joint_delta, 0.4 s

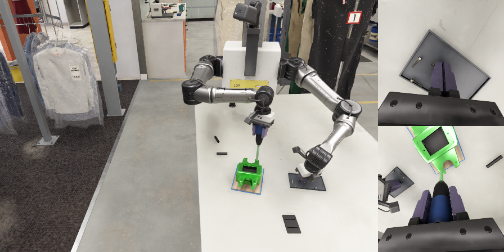R joints 90 8 -84 89 86 -96 106, 503 59 209, 5 -2 -100, -41 -91 0, 31. L joints 70 39 -83 74 -84 91 60, 555 264 22, -33 -16 -93, -46 89 1, 2. Torso joints 251. Base. Camera 1611 -19 878, -84 -18 -50, -20 98 -3

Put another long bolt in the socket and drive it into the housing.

R498500498500502499500469 L499501500502500499501501 B500500500
